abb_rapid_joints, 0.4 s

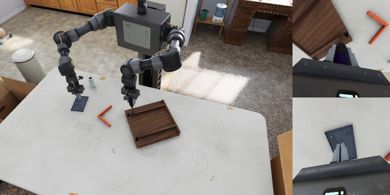R joints 80 34 -101 83 -73 -6 120, 555 -286 51, 0 1 -100, -33 94 0, 2. L joints 105 19 -115 105 -68 9 -6, 505 154 188, -1 1 -100, -1 -100 -1, 33. Torso joints 745. Base. Camera 1174 589 1166, -58 -28 -76, -45 89 1
T_ROB_R: MoveAbsJ [80.0,33.6,-100.5,82.6,-72.6,-6.3,119.5], vmax, fine, tool0;
T_ROB_R: g_MoveTo 2.3;
T_ROB_L: MoveAbsJ [105.4,19.3,-114.8,104.7,-67.8,9.5,-6.3], vmax, fine, tool0;
T_ROB_L: g_MoveTo 33.2;
Set_torso [745.4];
Set_base [0.0,0.0,0.0];

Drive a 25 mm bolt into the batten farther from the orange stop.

T_ROB_R: MoveAbsJ [85.1,37.7,-101.8,90.9,-67.8,0.5,98.9], vmax, fine, tool0;
T_ROB_R: g_MoveTo 4.0;
T_ROB_L: MoveAbsJ [110.3,17.3,-111.1,105.5,-70.7,14.7,-3.2], vmax, fine, tool0;
T_ROB_L: g_MoveTo 0.3;
Set_torso [743.2];
